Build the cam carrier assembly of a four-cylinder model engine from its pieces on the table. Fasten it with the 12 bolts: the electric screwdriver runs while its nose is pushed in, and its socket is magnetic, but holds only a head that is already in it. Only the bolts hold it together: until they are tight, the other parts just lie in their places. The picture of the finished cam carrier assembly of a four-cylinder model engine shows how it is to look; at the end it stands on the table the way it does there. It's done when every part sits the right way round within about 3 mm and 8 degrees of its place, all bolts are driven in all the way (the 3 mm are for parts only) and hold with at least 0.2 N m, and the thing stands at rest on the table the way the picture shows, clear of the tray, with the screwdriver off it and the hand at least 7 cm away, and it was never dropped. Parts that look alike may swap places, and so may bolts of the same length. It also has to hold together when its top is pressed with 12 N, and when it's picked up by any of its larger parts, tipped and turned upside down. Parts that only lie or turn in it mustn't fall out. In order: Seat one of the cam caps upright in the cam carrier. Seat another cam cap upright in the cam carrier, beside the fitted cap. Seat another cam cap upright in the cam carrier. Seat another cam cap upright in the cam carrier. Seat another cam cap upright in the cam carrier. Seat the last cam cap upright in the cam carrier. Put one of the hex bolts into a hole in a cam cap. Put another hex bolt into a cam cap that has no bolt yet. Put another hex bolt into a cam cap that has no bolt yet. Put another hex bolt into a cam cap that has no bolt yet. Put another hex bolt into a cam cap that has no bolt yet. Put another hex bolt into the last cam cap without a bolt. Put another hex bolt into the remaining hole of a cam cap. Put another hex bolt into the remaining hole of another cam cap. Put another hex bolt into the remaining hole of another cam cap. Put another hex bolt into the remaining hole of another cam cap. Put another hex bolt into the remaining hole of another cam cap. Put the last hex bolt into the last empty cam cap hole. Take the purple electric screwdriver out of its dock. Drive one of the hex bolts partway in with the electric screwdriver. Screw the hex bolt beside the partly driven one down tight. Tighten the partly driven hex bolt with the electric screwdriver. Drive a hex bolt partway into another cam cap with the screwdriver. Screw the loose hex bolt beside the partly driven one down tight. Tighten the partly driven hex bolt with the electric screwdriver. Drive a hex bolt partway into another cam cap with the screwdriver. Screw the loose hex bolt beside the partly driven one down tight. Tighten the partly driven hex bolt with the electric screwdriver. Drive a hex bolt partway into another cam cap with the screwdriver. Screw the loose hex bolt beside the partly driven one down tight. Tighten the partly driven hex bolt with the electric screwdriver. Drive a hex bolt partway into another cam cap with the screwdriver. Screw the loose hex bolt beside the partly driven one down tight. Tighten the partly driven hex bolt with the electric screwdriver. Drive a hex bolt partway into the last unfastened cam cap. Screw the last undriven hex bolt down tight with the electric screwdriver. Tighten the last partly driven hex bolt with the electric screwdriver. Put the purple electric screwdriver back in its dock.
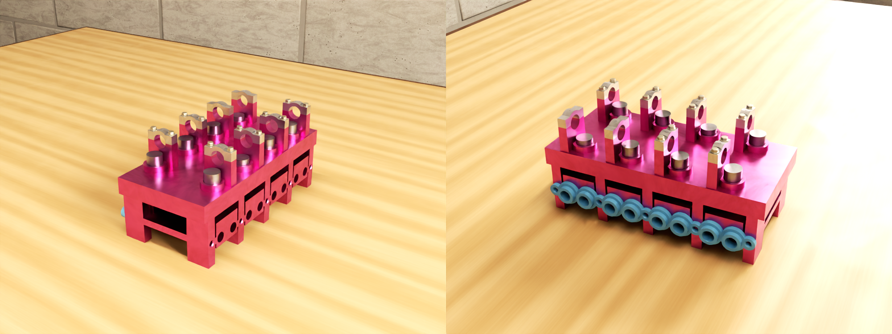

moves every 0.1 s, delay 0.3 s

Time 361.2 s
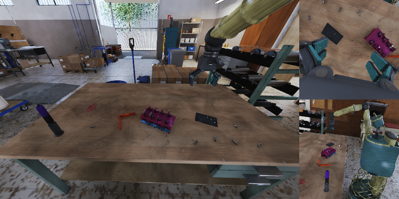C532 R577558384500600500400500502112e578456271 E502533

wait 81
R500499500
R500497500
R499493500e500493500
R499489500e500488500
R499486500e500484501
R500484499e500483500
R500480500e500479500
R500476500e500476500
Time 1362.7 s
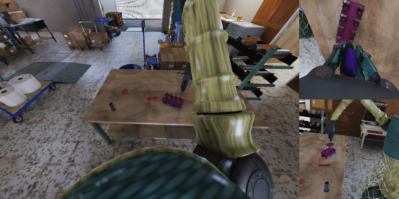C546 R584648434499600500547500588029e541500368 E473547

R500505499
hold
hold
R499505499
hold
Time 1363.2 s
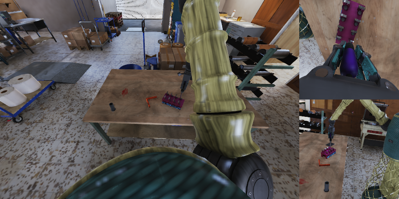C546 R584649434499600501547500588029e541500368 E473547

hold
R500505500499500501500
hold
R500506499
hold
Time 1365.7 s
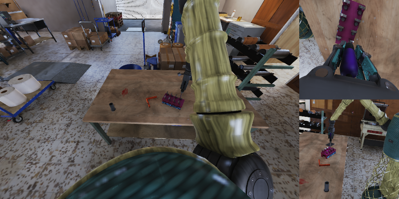C546 R584650434499600500547500588029e541501368 E473547

hold
hold
hold
hold
hold
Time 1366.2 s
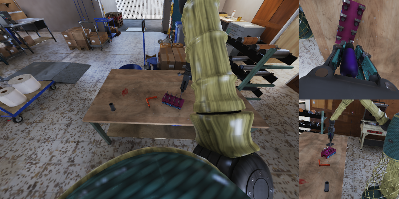C546 R584650434499600500547500588029e541501368 E473547

hold
hold
hold
hold
hold
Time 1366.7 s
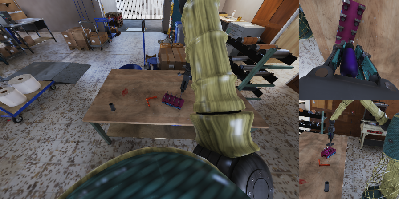C546 R584650434499600500547500588029e541501368 E473547

hold
hold
hold
hold
hold
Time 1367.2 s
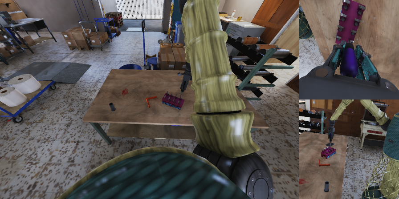C546 R584650434499600500547500588029e541501368 E473547

hold
hold
hold
hold
hold
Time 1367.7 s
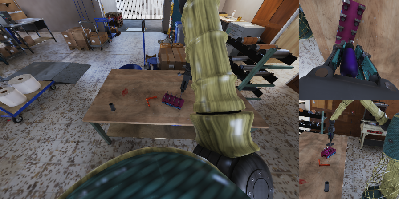C546 R584650434499600500547500588029e541501368 E473547

hold
hold
R499503499
R500500499
R500495500
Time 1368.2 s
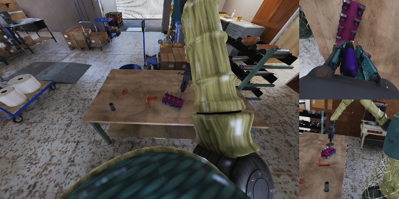C546 R584650434499600500547500588029e541501368 E473547

R500491500
R501489504
R503488508
R504494510
R505500510
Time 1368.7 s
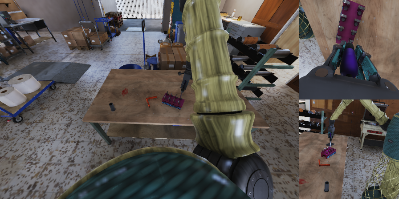C547 R584647434499600500547501588029e541499367 E473547

R504502507
R501502502
R499500499
R499499499
R499500499
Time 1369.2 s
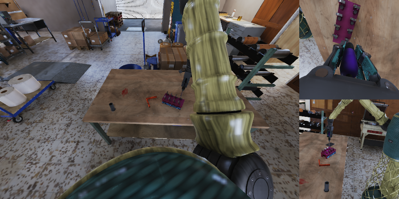C547 R586647439499600500547501588029e542502368 E473547

hold
R500500500
hold
R500498499
hold
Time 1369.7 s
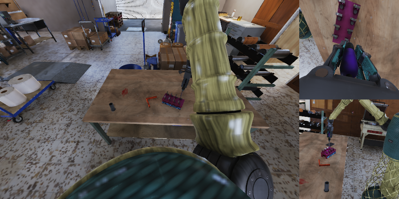C547 R586647439499600500547501588029e542502369 E473547

hold
hold
hold
hold
hold
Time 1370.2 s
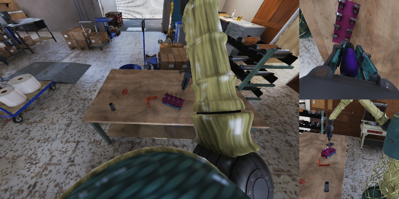C546 R587647439499600500547501588029e542502369 E473547

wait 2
R499500499
R499503499
R499505499
R499505499
R500504500
R500504500
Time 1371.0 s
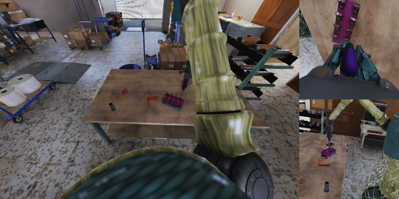C546 R587648439499600500547500588029e542503370 E473547

hold
R499505499
hold
hold
R500504499
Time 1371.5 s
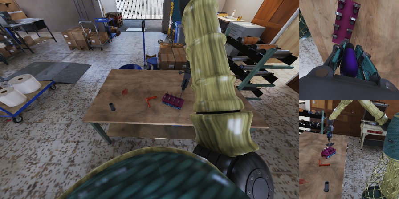C546 R587648439499600500547500588029e542503370 E473547

R500505499
hold
hold
R500505499
R500506499
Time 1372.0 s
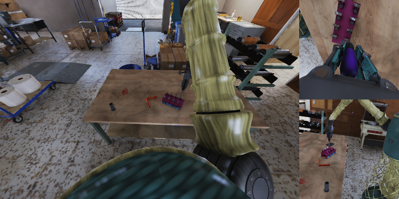C546 R587649439499600500547500588029e542503370 E473547

hold
hold
hold
hold
hold
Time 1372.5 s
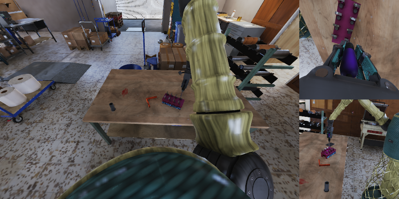C546 R587649439499600500547500588029e542503370 E473547

hold
R499505500
hold
R499506499
hold
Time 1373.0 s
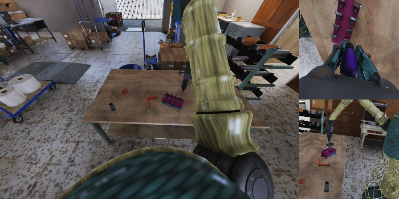C546 R587649439499600500547500588029e542504370 E473547

hold
hold
hold
hold
hold
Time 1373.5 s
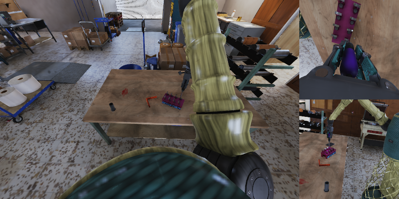C546 R587649439499600500547500588029e542504370 E473547

hold
hold
hold
hold
hold
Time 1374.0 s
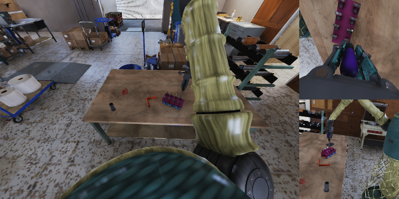C546 R587649439499600500547500588029e542504370 E473547

hold
hold
hold
hold
hold
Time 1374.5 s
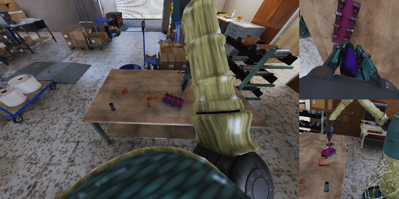C546 R587649439499600500547500588029e542504370 E473547

hold
hold
hold
hold
hold
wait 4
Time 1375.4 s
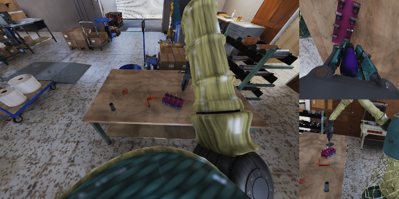C546 R587649439500600500547500588029e542504370 E473547

hold
hold
hold
hold
hold
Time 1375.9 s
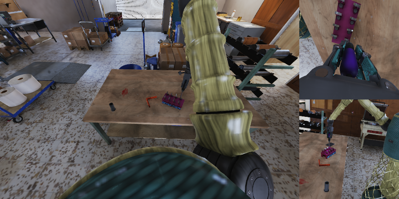C546 R587649439500600500547500588029e542504370 E473547

hold
hold
hold
hold
hold
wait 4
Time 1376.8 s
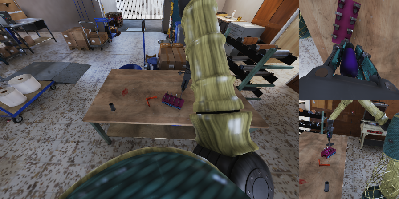C546 R587649439500600500547500588029e542504370 E473547

R500506500
hold
hold
hold
hold
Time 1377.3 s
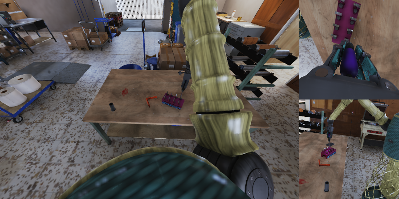C546 R587649439500600500547500588029e542504371 E473547

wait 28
R500504499
R500503499
R500501499
R500500499
R500499500
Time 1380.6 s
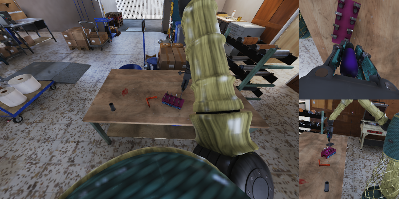C546 R587649439499600500547500588029e542504370 E473547

R500498500
hold
hold
hold
hold
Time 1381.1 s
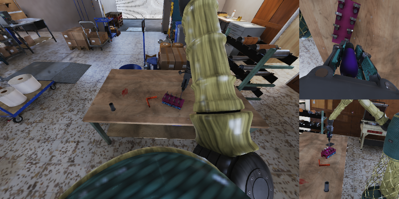C546 R587648439499600500547501588029e542503370 E473547

hold
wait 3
R499502499
R499503499
R499504499
hold
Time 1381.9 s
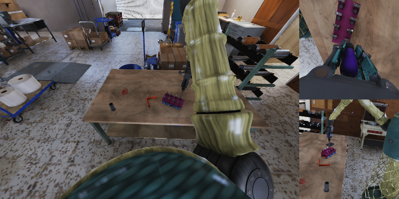C546 R587649439499600500547501588029e542503370 E473547

R499504500
hold
R499504499
R499504499
R500505499
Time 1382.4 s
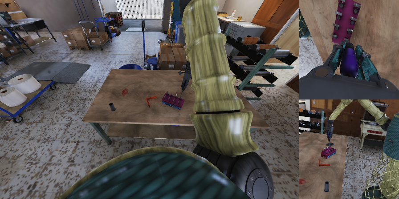C546 R587649439499600500547500588029e542504370 E473547

hold
hold
R499505500
hold
hold
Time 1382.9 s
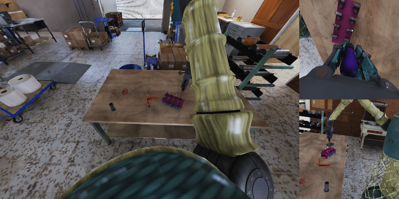C546 R587650439499600500547500588029e543504370 E473547

hold
hold
R500506499
hold
hold
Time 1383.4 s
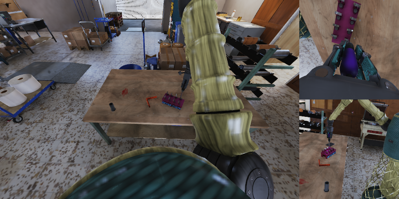C546 R587650439499600500547500588029e542504371 E473547

R499505500
hold
hold
hold
hold
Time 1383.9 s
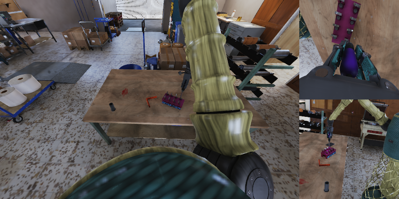C546 R587649439499600500547500588029e542504371 E473547

hold
hold
hold
hold
hold
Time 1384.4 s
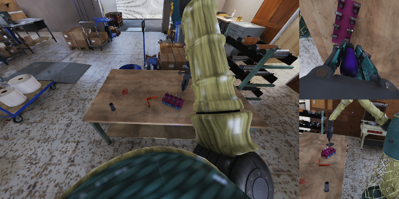C546 R587650439499600500547500588029e542504371 E473547

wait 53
R499503499
R499500500
R498496500
R495492501
R489490501
R483486503
R481489502
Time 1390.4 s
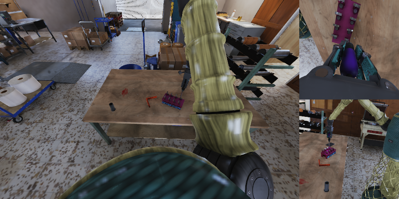C546 R586648439500600500547500588029e540503369 E473547

R483493502
R487497503
R490499503
hold
R498498499
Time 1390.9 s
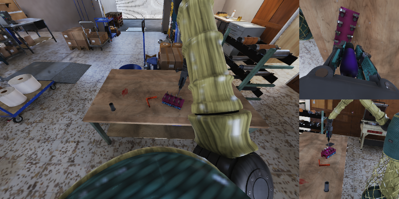C546 R578644441499600500547501588029e536501368 E473547

hold
R499498500
hold
hold
hold
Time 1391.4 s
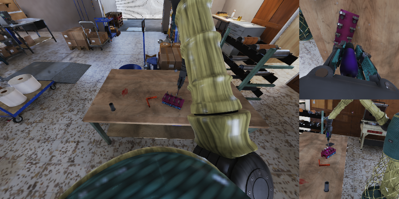C546 R577644441499600500547501588029e535501368 E473547

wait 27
R499498502
R497499507
R496500509
R496502507
R498502503
